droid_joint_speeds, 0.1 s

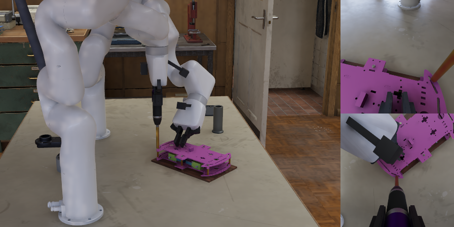R joints 31 -8 24 123 4 64 50, 299 32 238, 0 1 -100, 6 -100 -1, 31. L joints 9 18 12 130 54 60 -142, 382 45 76, -42 -64 -65, -84 55 0, 12. Camera 208 -1636 709, 8 95 -30, 100 -8 0

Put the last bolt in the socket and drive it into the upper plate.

[0.00, -0.01, 0.00, -0.08, 0.00, 0.09, 0.00, 0.79, 0.00, 0.00, 0.00, 0.00, 0.00, 0.00, 0.00, 0.87]
